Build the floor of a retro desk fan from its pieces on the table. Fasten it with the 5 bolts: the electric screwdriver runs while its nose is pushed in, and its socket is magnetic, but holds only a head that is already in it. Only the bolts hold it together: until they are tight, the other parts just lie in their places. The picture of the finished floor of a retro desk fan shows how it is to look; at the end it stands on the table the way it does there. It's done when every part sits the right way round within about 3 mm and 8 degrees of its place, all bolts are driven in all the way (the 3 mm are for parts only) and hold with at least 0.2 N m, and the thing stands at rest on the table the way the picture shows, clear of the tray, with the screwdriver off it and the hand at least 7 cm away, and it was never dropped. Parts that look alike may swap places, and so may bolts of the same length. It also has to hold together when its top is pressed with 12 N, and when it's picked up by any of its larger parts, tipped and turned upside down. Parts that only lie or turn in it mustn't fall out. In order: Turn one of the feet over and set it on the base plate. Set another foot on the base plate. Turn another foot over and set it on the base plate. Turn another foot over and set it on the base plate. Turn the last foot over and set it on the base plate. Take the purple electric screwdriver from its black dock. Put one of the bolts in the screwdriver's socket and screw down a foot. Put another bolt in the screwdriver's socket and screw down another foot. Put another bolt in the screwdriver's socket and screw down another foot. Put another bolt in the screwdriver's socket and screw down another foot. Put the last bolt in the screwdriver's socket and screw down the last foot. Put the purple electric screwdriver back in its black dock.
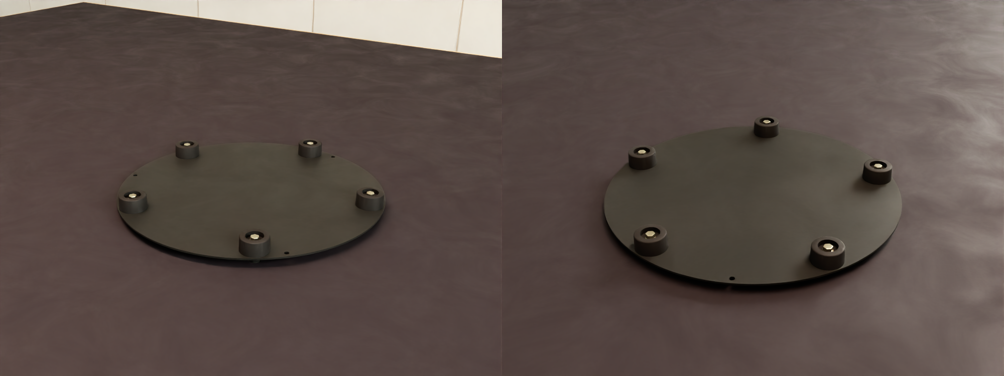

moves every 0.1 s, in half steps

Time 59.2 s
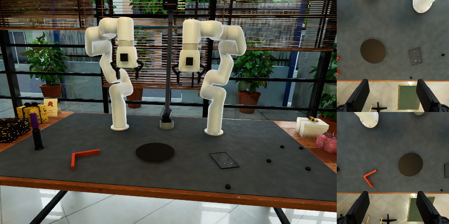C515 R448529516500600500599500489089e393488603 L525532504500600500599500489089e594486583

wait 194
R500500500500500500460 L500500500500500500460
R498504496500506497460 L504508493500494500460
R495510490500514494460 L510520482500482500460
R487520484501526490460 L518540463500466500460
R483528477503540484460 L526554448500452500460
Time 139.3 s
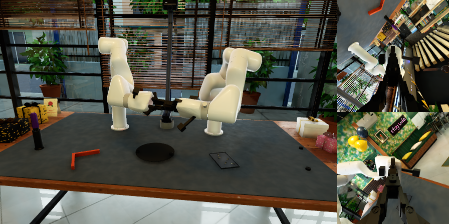C515 R494551472590499456470571436020e422485580 L499551469410500543469429436020e589500529

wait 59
L500500500500500500514
L500500500500500500513
hold
hold
hold
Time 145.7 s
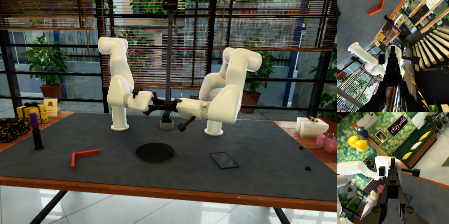C515 R494551472590499456470571436020e422485580 L499551469410500543469429436020e589500529

hold
hold
hold
R497496497
hold
L506502500
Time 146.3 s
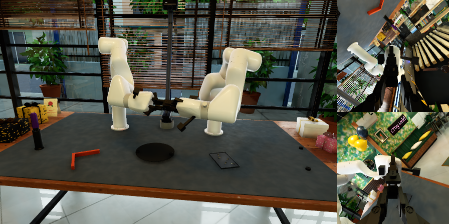C515 R494551473590500457469571436020e422485580 L499551469410500543469429436032e589500529

L519504493
L538504483
L564510471495500496500
R495502503 L577514471488500495500
R491506513502498504500 L583520486478504492500
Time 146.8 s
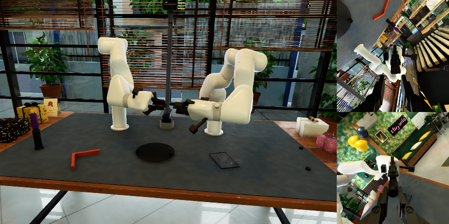C515 R493551473590500456469571436019e421485580 L513553465410505544467427441033e592501529

R477510520503500508500 L596532493471504488500
R478522526506500518500 L596532498466506487500
R489538535509498529500 L594534501466508487500
R489544538511498536500 L599538498465508486500
R486546538512498539500 L599540495465510486500
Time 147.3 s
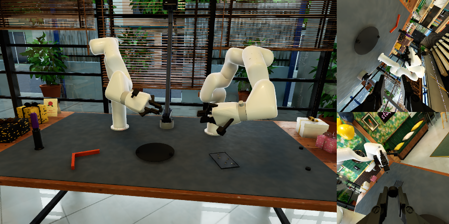C515 R488559481588523458454566441019e407485584 L540563464414530542455417468033e597499532

R486548538512498539500 L595538497466512487500
R484548537513498537500 L595538500468514485500
R486550538513496537500 L601536499466514484500
R487550536513496537500 L595534500466514484500
R487548536511496536500 L592536500469514484500
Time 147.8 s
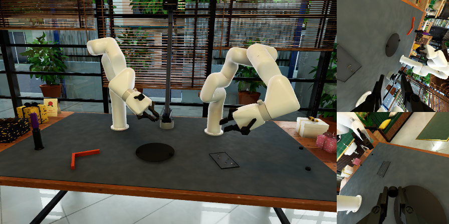C515 R484573491575556465435553446019e402486588 L566573464425553539442418500033e600498535

R485550539512496539500 L596538498469516484500
R486550541513496537500 L598536497469518484500
R488548542511496536500 L596532495469518484500
R488548542513496534500 L593530496470518482500
R486546541513496534500 L596530495473518482500
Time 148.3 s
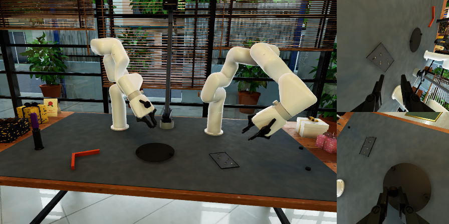C515 R481586502552582475422534448019e406485592 L593582463440574532434432532033e602498538

R485548542514494536500 L595528497473520482500
R484548544514494536500 L593530498473522482500
R483546541514494536500 L596528498474522481500
R482546540517494536500 L593526496476522479500
R483546538517494536500 L593524496476522479500
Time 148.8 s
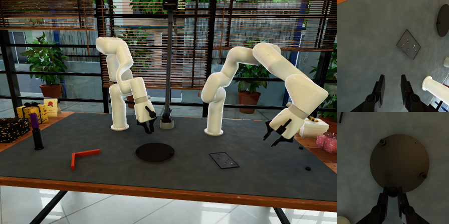C515 R476598513526596488417516447019e413484593 L616589462458587524433452557033e604497540

R486544535515494534500 L595528500477524480500
R489544535514494530500 L593530498477524480500
R490542531512496526500 L593532496477524480500
R493538520507496516500 L595536497479524479500e519504508
R498532509502498507500 L591542499481524479500
